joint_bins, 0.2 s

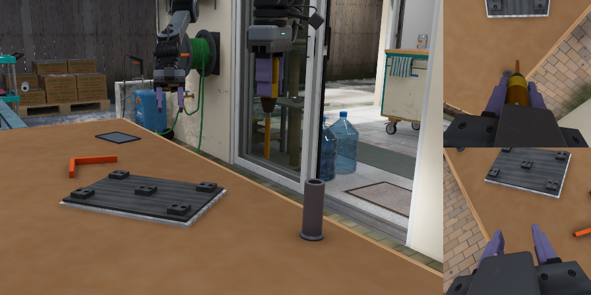R joints -38 16 -25 113 -10 -30 -9, 245 -45 163, 49 49 -72, 71 -71 0, 50. L joints 11 -2 32 100 -26 -109 -92, 438 412 276, 0 1 -100, -100 -8 0, 35. Torso joints 648. Base. Camera 1228 896 400, -77 -59 -26, -61 79 1

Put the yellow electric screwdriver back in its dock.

128 128 128 128 128 128 128 136 140 142 142 107 127 133 115 70 128 128 128 128
